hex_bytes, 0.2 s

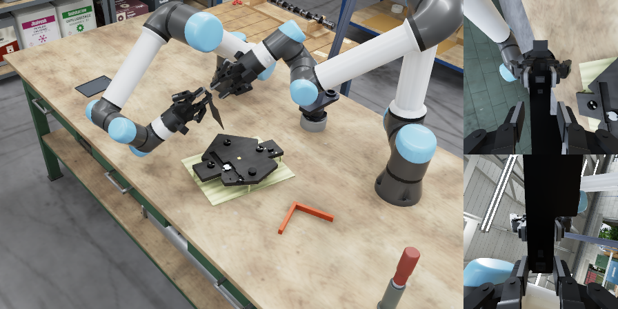R -59 818 1259, 75 -64 16, 62 77 13, 28. L -2 776 1241, -76 64 -15, 62 77 13, 39. Camera 1063, 3 64 77, 100 -4 0

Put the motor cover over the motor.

800800800800800800FFF7FC80783A8137FC8068B0
